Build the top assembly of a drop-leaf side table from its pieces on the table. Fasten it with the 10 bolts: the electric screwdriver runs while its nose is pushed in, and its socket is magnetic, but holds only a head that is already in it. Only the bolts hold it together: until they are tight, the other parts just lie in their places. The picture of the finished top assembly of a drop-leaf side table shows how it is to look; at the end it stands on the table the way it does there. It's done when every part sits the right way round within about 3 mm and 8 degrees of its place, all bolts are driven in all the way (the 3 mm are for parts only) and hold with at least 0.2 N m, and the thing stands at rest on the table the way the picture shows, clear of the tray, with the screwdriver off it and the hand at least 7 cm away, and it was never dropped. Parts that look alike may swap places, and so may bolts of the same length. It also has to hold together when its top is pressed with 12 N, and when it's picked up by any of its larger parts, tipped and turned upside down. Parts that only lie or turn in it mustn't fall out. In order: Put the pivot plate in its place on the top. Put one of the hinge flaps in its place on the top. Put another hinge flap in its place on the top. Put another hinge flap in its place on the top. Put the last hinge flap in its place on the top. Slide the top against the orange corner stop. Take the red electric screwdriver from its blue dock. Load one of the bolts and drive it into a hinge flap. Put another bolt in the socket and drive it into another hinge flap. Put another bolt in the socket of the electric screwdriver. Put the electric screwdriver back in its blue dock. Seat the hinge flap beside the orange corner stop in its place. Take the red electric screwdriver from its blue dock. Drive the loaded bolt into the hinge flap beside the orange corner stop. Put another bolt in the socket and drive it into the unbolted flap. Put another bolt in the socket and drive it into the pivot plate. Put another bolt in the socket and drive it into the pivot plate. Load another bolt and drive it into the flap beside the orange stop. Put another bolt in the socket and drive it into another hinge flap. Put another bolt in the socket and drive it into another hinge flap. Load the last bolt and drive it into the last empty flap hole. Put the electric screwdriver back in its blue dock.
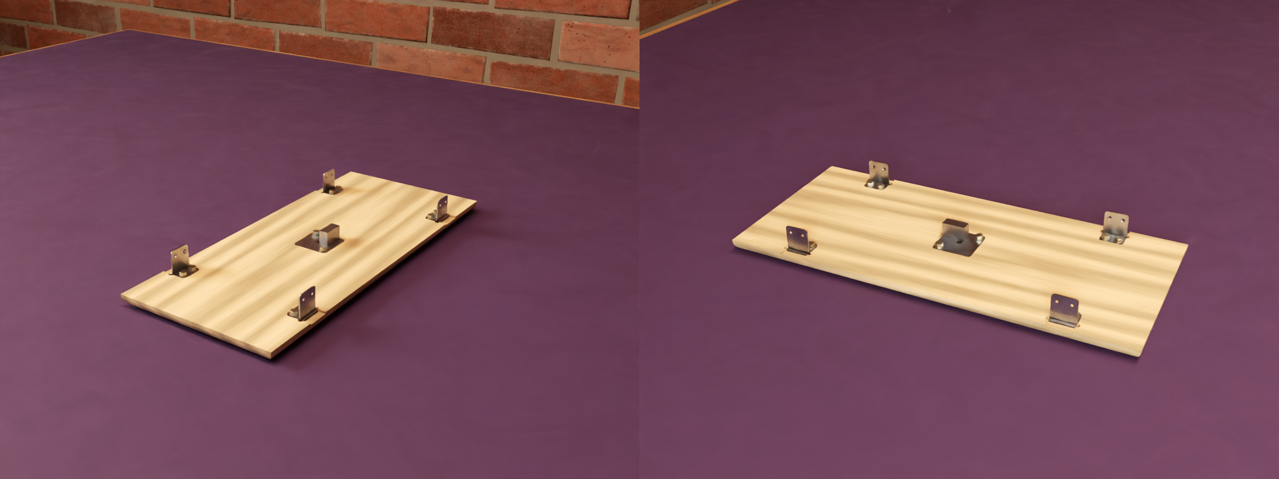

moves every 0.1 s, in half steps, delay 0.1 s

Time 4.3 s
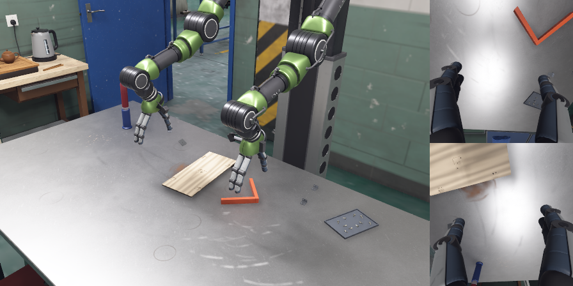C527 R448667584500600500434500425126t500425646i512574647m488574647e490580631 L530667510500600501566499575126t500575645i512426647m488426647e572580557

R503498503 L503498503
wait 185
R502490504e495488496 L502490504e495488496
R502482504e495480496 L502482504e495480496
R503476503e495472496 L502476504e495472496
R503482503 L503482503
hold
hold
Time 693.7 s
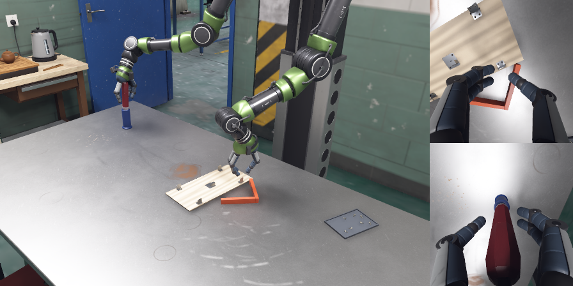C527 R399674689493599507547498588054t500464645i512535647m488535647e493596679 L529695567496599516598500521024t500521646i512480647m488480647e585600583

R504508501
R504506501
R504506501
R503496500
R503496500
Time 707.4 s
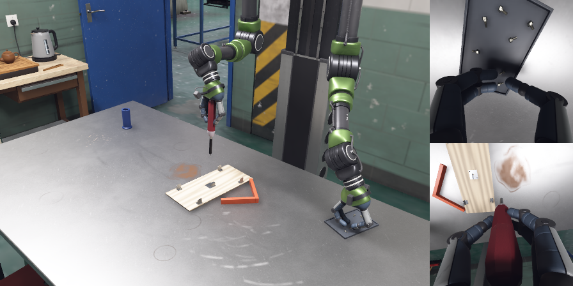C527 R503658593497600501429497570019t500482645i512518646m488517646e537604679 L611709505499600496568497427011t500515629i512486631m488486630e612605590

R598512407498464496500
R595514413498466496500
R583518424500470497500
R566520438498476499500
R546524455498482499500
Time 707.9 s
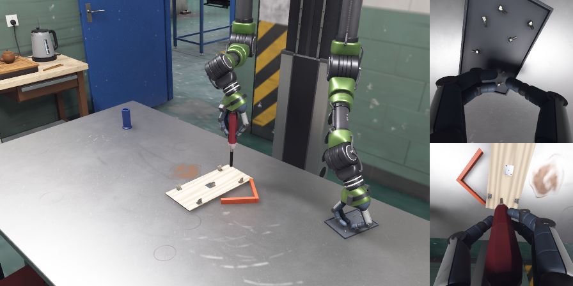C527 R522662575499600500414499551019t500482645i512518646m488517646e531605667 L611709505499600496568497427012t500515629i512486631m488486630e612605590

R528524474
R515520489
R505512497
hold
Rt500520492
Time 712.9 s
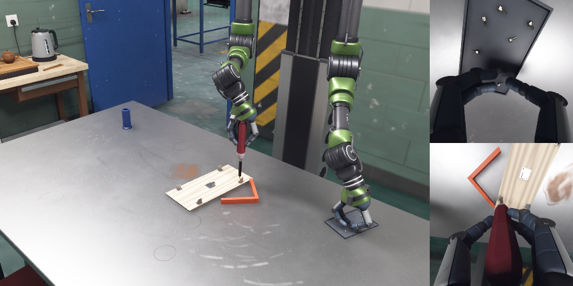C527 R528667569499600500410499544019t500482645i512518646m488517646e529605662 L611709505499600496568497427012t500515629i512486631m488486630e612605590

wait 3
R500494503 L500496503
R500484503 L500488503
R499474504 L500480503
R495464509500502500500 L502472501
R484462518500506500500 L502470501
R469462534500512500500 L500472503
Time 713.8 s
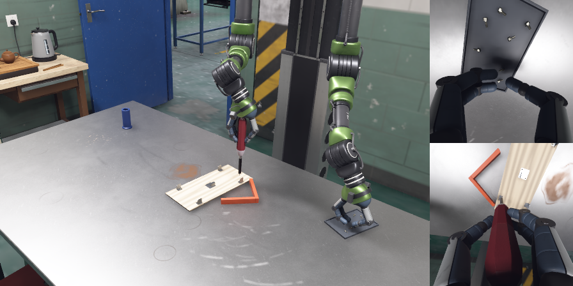C527 R527663570499600500411500545019t500482645i512518646m488517646e530605662 L611706505499600496568497427012t500515629i512486631m488486630e613605591

R449468551500520500500 L500476503
R432472568500528500500
R417478582500534500500
R408482590500538500500
R404484594500540500500
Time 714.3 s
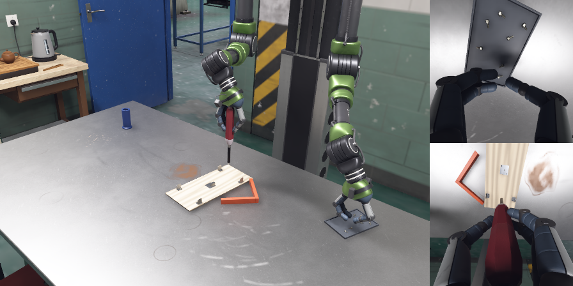C527 R515657581500600500419500559019t500482645i512518646m488517646e532605671 L611703505499600496568497427012t500515629i512486631m488486630e613605594

R401484594502540501500
R403486596502540501500i500480492
R404488594500542503500 L500498500
R404488594500542503500
R401488594502542501500
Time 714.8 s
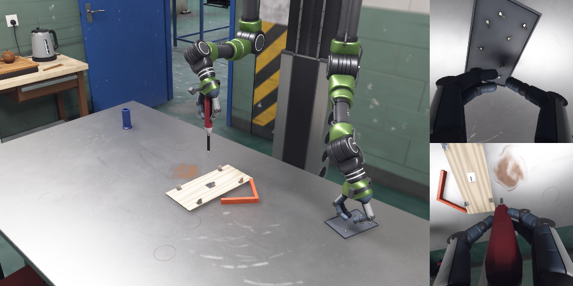C527 R496655599500600499439501579019t500482645i512518646m488517646e539604679 L611703505499600496568497427012t500515629i512486631m488486630e613605594

R398486595502540501500
R395486595502540501500
R396486598502540501500
R396486598502542501500
R399486597502542501500
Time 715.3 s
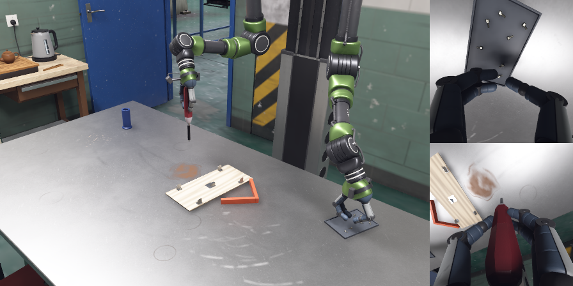C527 R476653617500600499463501593019t500482645i512518646m488517646e544604676 L611703505499600496568497427012t500515629i512486631m488486630e613605593

R400486599503542503500
R403486599503540503500
R403484599503540503500
R403484599502542501500
R399484597502542501500
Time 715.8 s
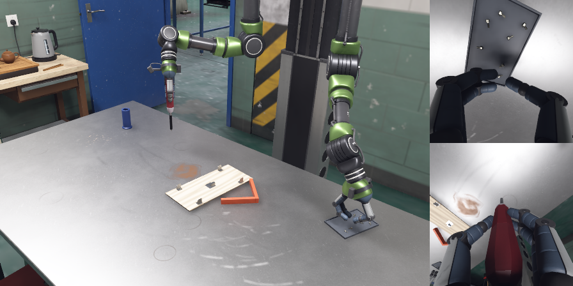C527 R456650636500600500490500600019t500482645i512518646m488517646e539604670 L611703505499600496568497427012t500515629i512486631m488486630e613605594

R399486597502542501500
R397486596502540501500
R399488597502540501500
R400488596502542501500t500519492m500484493
R403486596502542501500
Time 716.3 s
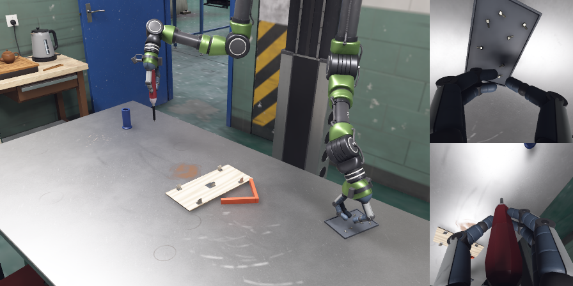C527 R435648655500600500519500598019t500482645i512518646m488517646e526605668 L611703505499600496568497427012t500515629i512486631m488486630e613605594

R403484596502542501500
R404484594502540501500i500481492m500485494
R404484594502540501500
R405484593502540501500
R405486593502540501500
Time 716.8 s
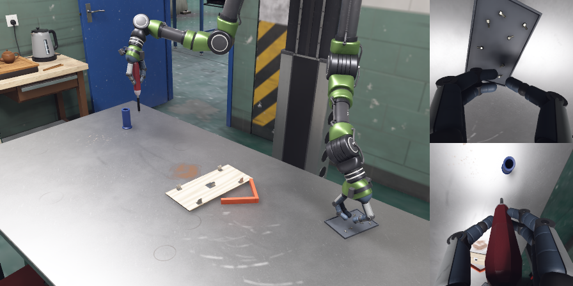C527 R415646673500600500546500589018t500482645i512518646m488517646e509602672 L611702505499600496568497427012t500515629i512486631m488486630e613605594

R413490586502536501500
R426500574502530501500
R446510557502524501500
R466518534
R483518517500508503500
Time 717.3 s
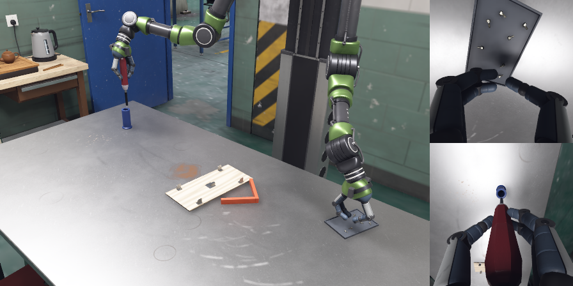C527 R399647688500600500564499577018t500482645i512518646m488516646e494597678 L611702505499600496568497427012t500515629i512486631m488486630e613605594

hold
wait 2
R504496501500500500500
hold
hold
R503496500
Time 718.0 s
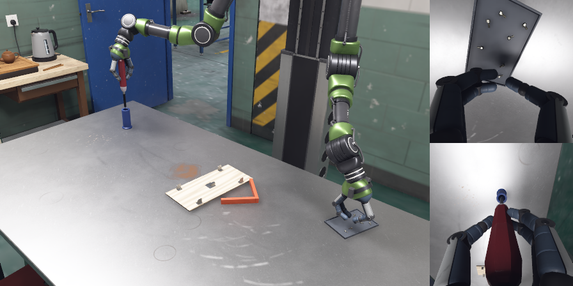C527 R398649690500600500566500575018t500482645i512518646m488516646e493596679 L611702505499600496568497427012t500515629i512486631m488486630e613605594

hold
hold
hold
hold
hold
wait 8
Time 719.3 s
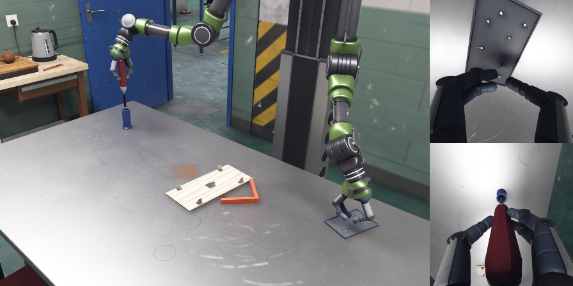C527 R398649690500600500566500575018t500482645i512518646m488516646e493596679 L611702505499600496568497427012t500515629i512486631m488486630e613605594

hold
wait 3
R503498500
R502504501
R502516501
R502530501
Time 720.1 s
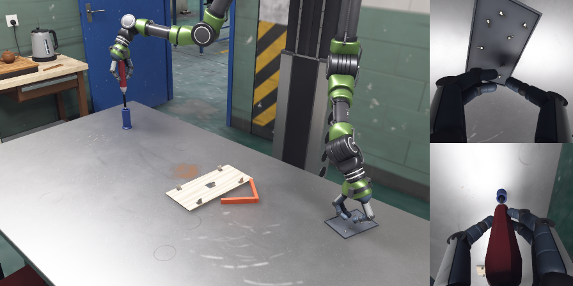C527 R398650690500600500566500575018t500482645i512518646m488516646e493596679 L611702505499600496568497427012t500515629i512486631m488486630e613605594

R502546501
R503560500
R503570500
R504574498
R504570498
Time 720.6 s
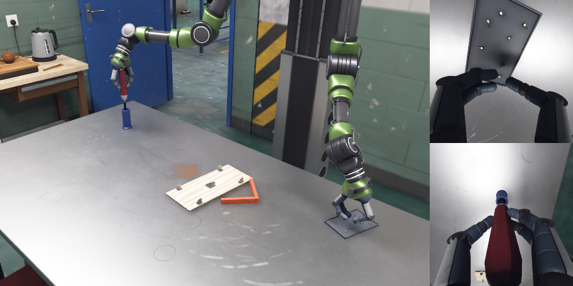C527 R397661690500600500566500575018t500482645i512518646m488516646e492596680 L611702505499600496568497427012t500515629i512486631m488486630e613605594

R504562498
R504548498
hold
hold
hold
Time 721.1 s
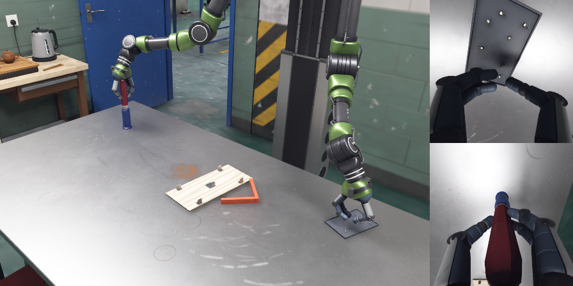C527 R397673690500600500566500575018t500482645i512518646m488516646e490595680 L611702505499600496568497427012t500515629i512486631m488486630e613605594

hold
hold
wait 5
R503496500
R503500500
R504504501
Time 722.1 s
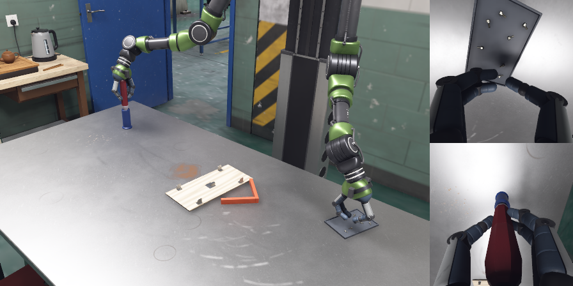C527 R398673690500600500566500575018t500482645i512518646m488516646e490595680 L611702505499600496568497427012t500515629i512486631m488486630e613605594

R503506503
R503508503
R502508501
R503496500
hold
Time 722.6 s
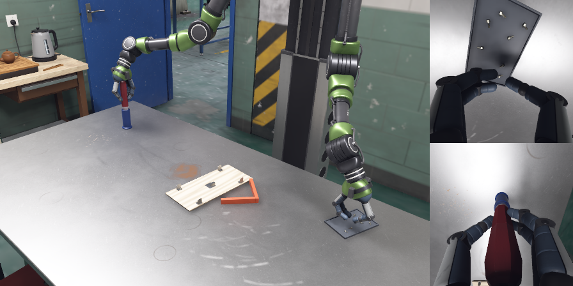C527 R398674690500600500566500575018t500482645i512518646m488516646e489594680 L611702505499600496568497427012t500515629i512486631m488486630e613605594

hold
hold
hold
hold
hold
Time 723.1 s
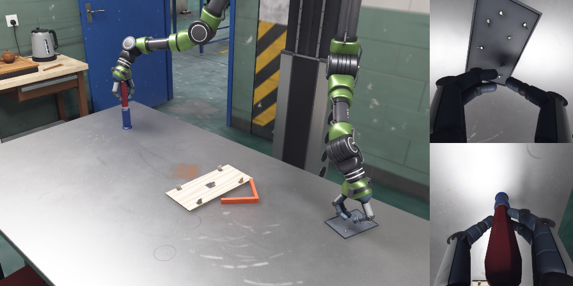C527 R398674690500600500566500575018t500482645i512518646m488516646e489594680 L611702505499600496568497427012t500515629i512486631m488486630e613605594

hold
hold
hold
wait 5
R503498500t500516494i500483493m500487495
Rt500507498i500493498m500494498
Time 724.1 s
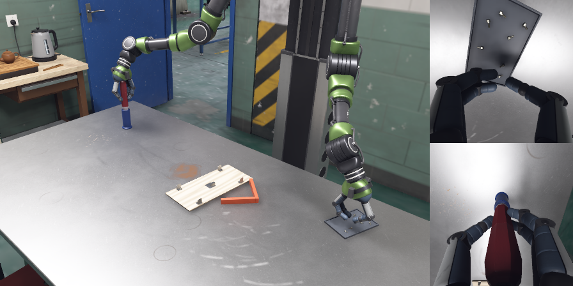C527 R398674690500600500566500575018t500482645i512518646m488516646e489594680 L611702505499600496568497427012t500515629i512486631m488486630e613605594

Rt500499500i500501500m500501500
Rt500498500i500502500m500502500
Rt500497500i500503500m500503500
Rt500497500i500504500m500504500
Rt500493500i500507500m500508500
Rt500495500i500507500m500509500
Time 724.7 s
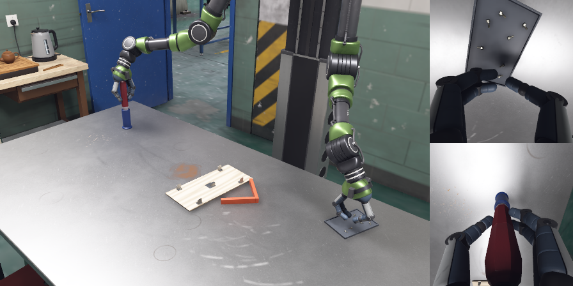C527 R398674690500600500566500575026t500478645i512521647m488520646e489594680 L611702505499600496568497427012t500515629i512486631m488486630e613605594

Rt500496500i500504500m500505500
Ri500501500
Rt500497500i500502500m500502500
Rt500493500i500506500m500506500
Rm500506500
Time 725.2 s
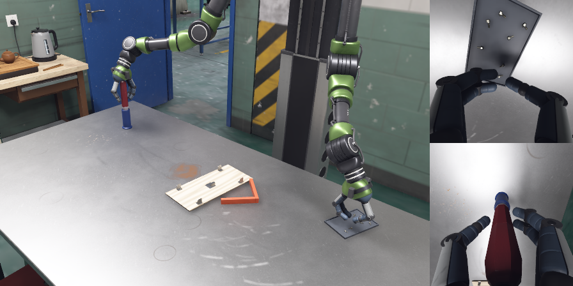C527 R398674690500600500566500575039t500471645i512528647m488528646e489594680 L611702505499600496568497427012t500515629i512486631m488486630e613605594

hold
hold
Ri500501500
Rt500497500i500503500m500503500
R502494501t500495500i500505500m500505500
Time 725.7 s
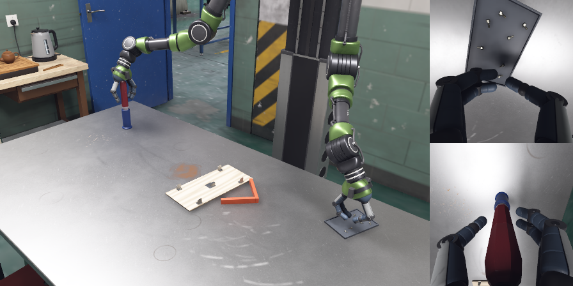C527 R398674690500600500566500575050t500466645i512533647m488533646e489594680 L611702505499600496568497427012t500515629i512486631m488486630e613605594

R503488503
R503474503
R502458501
R502438501
R503422500
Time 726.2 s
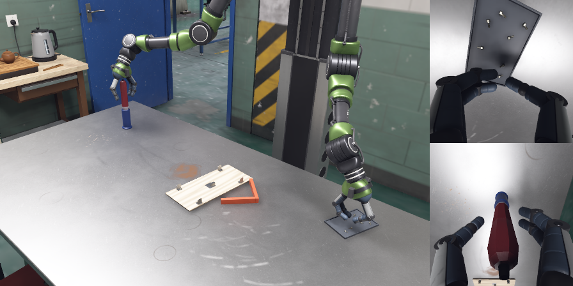C527 R398670690500600500566500575059t500461645i512537647m488537646e490595680 L611702505499600496568497427012t500515629i512486631m488486630e613605594

R503412500
R503410500
R503412500
R503414500
R503422500
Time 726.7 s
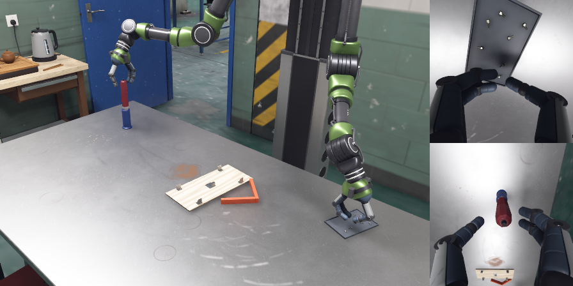C527 R398653690499600501566500575059t500461645i512538647m488538646e493596679 L611702505499600496568497427012t500515629i512486631m488486630e613605594

R504432498
R506452500
hold
hold
hold
